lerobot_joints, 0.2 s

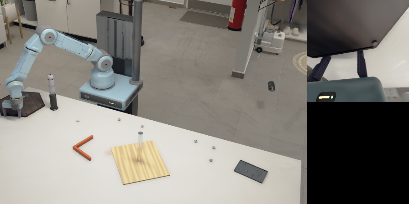R joints 36 49 6 96 -9 36 -60, 545 -286 16, 11 3 -99, -31 95 0, 72. Torso joints 463. Base. Camera 1853 962 1266, -79 -26 -56, -35 93 6
{"j1.pos": 36.3, "j2.pos": 49.3, "j3.pos": 6.2, "j4.pos": 95.9, "j5.pos": -8.9, "j6.pos": 35.6, "j7.pos": -59.9, "grip.pos": 99, "t1.pos": 463.4, "forward.pos": 0.0, "left.pos": 0.0, "turn_left.pos": 0.0}

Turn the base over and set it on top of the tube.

{"j1.pos": 38.9, "j2.pos": 48.3, "j3.pos": 5.3, "j4.pos": 98.8, "j5.pos": -7.1, "j6.pos": 33.8, "j7.pos": -58.1, "grip.pos": 100, "t1.pos": 463.4, "forward.pos": 0.0, "left.pos": 0.0, "turn_left.pos": 0.0}
